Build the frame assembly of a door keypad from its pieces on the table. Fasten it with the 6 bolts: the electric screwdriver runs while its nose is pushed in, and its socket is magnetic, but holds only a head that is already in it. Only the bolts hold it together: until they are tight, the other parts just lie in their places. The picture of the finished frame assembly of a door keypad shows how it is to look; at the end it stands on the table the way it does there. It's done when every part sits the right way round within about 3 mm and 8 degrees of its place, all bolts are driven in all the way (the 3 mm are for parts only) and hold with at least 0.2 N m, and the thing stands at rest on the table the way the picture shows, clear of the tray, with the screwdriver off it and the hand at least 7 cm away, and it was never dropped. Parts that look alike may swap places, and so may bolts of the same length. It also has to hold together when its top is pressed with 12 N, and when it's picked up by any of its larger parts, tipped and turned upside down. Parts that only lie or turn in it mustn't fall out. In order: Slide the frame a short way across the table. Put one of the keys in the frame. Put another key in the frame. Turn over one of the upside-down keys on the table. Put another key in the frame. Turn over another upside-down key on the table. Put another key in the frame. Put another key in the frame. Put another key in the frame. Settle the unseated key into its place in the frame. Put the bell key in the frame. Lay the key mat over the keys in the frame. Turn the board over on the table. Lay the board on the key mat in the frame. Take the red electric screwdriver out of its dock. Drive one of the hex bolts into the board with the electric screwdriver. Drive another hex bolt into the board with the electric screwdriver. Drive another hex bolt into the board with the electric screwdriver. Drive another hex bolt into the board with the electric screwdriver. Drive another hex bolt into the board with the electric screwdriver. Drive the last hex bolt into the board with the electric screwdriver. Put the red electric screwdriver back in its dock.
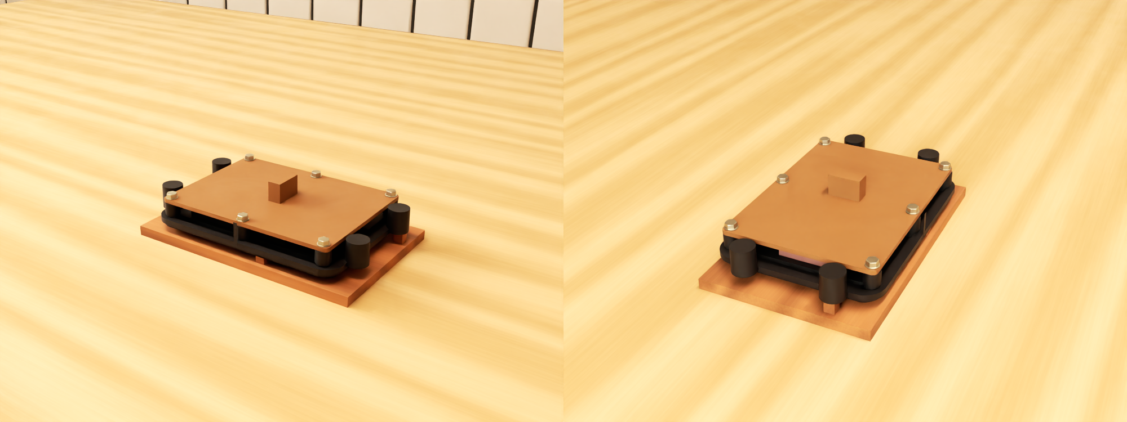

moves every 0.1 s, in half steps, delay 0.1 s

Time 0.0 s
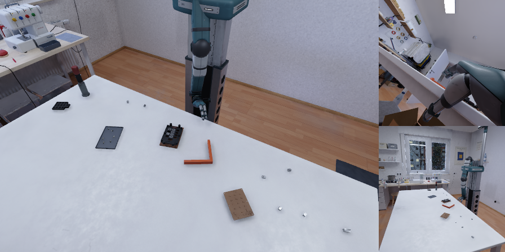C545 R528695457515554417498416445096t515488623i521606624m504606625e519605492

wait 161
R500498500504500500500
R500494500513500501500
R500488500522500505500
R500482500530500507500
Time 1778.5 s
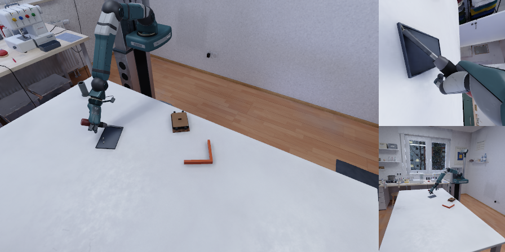C545 R381686427450585483531499405000t535565602i520540565m505540564e413575520

hold
hold
Rm500506496
hold
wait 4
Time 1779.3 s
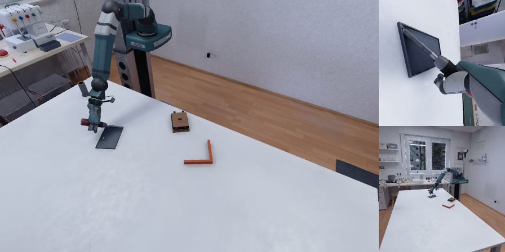C545 R381686428450585483531499405000t535565602i520540565m505540563e413575521

hold
hold
hold
hold
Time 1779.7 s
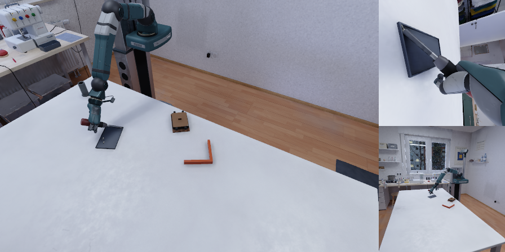C545 R381686428450585483531499405000t535565602i520540565m505540563e413575521

hold
hold
Rm500506497
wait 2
Ri502508493
hold
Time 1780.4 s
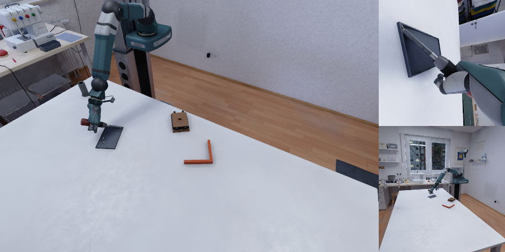C545 R381686428450585483531499405000t535565602i521540565m505540563e413575521

hold
hold
hold
Ri501509493
hold
Ri500509493
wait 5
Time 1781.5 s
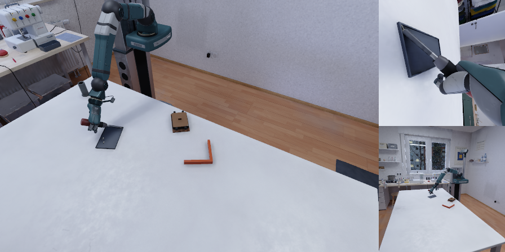C545 R381686428450585483531499405000t535565602i520540565m505540564e413575521

hold
hold
hold
hold
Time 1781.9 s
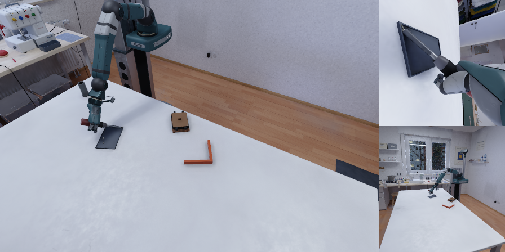C545 R381686428450585483530499405000t535565602i520540565m505540564e413575521

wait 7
Ri502508493
hold
hold
hold
hold
hold
hold
Ri500509493
hold
hold
hold
hold
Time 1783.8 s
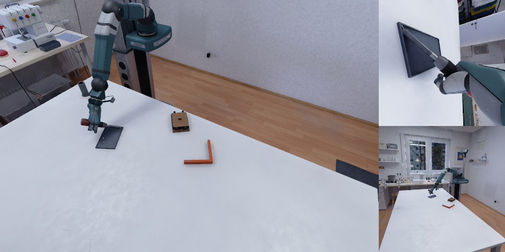C545 R381686427450585483531499405000t535565602i520540564m505540564e413575521

hold
hold
hold
hold
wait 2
